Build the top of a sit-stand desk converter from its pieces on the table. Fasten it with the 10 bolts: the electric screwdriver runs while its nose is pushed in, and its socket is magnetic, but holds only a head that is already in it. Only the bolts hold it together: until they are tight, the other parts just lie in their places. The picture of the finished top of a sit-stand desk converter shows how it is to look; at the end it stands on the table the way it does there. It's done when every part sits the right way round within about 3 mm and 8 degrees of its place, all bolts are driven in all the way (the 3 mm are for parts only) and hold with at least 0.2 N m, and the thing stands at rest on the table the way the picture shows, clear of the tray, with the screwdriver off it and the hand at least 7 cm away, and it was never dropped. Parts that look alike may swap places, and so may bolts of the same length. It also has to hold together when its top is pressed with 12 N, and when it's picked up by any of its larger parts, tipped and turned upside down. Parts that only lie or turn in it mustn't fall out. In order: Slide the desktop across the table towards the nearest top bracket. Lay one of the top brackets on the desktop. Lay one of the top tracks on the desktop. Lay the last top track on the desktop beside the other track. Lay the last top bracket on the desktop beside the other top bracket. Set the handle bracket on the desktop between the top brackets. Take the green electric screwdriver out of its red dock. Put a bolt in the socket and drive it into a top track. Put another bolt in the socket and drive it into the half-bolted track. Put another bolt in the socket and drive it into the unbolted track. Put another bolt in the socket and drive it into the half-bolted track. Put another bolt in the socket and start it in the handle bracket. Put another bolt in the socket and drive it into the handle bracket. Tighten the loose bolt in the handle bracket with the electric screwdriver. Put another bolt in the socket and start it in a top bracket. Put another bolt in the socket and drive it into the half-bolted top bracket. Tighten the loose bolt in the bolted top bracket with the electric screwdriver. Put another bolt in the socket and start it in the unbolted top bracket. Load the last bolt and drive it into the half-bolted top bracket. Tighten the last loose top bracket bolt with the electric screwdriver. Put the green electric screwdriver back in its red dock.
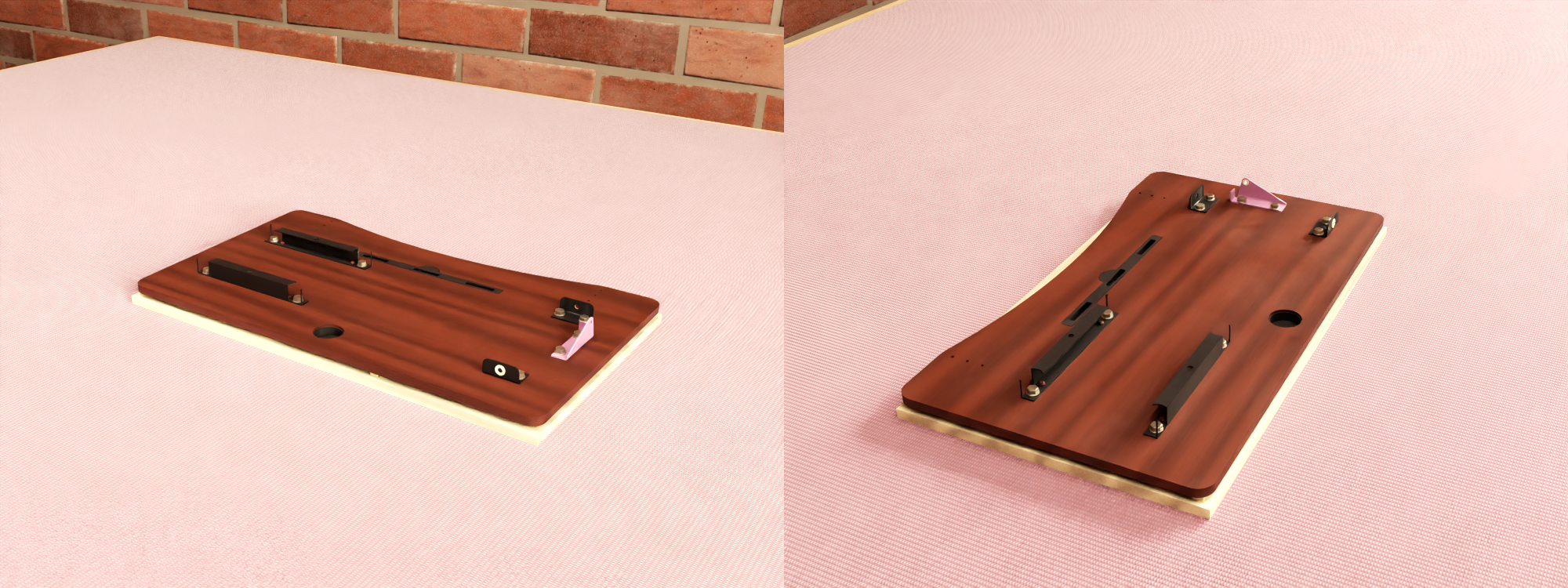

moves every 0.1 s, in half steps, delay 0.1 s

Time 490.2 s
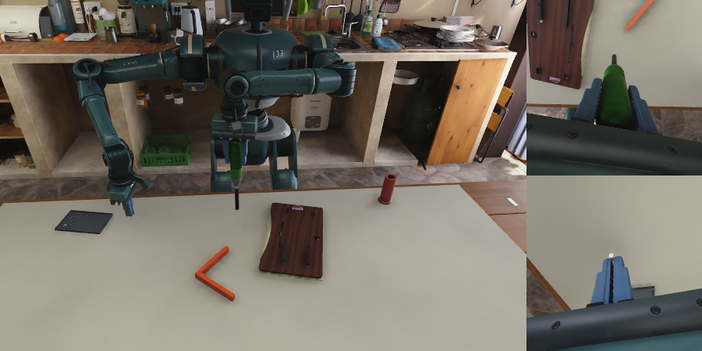C534 R400686470501600505495505400002e368592523 L482626458500600499401500512033e551578486

R594494486500494463500 L473522520
R591492487500496463500 L491526506
R593494488500496463500 L498516499
R594496489498496462500
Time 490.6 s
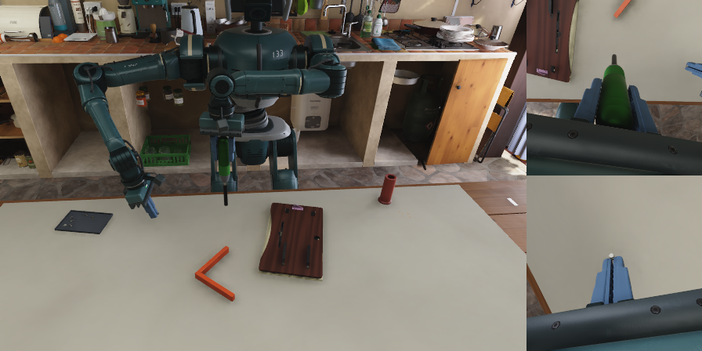C534 R420684467528596506501506400002e370593518 L475630463500600500401500512033e546579486

R594498489498496462500
R592498485498498462500
R595496485498498462500
R597494486497496463500
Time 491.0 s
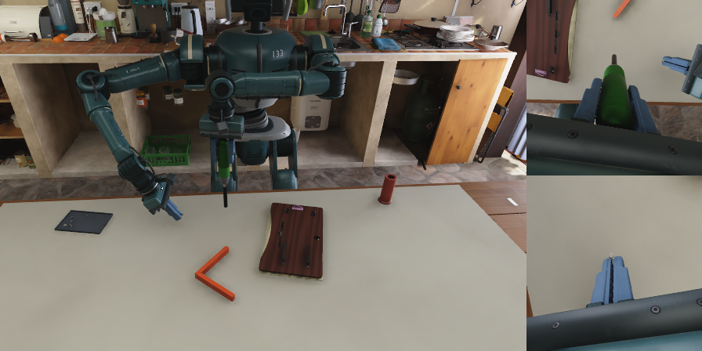C534 R440684464553585506505504400002e373598513 L475630463500600500401500512033e546580486

R597490486497496466500
R593488488498498469500
R582492495497500480500e527520473
R570498502499500492500
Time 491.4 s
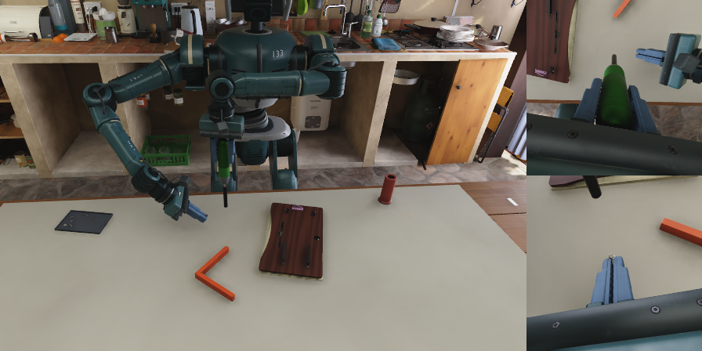C534 R463682461574567506508500400002e380607505 L475630463500600500401500512033e546579486

R554498504500500497500
R535500506
R518498503
hold
